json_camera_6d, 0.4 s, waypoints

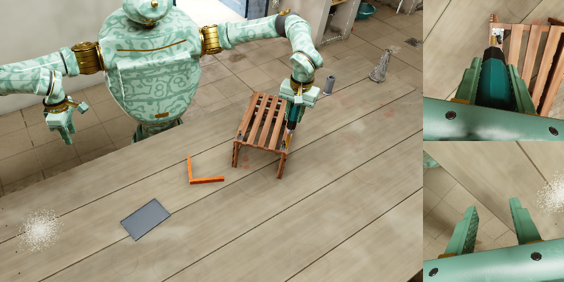R -460 -18 1105, 0 69 72, 3 72 -69, 40. L 267 -80 1108, 0 69 72, -88 -35 33, 29. Base. Camera 1038, 1 -70 -72
{"right": {"position": [-0.460, -0.018, 1.105], "rotation": [1.000, -0.017, 0.023, 0.028, 0.719, -0.694], "gripper": 0.040}, "left": {"position": [0.267, -0.080, 1.108], "rotation": [-0.481, 0.631, -0.608, -0.877, -0.348, 0.333], "gripper": 0.029}, "base": [0.000, 0.000, 0.000]}

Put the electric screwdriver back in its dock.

{"right": {"position": [-0.460, -0.017, 1.105], "rotation": [1.000, -0.017, 0.023, 0.028, 0.719, -0.694], "gripper": 0.040}, "left": {"position": [0.268, -0.077, 1.111], "rotation": [-0.481, 0.631, -0.609, -0.877, -0.351, 0.329], "gripper": 0.000}, "base": [0.000, 0.000, 0.000]}
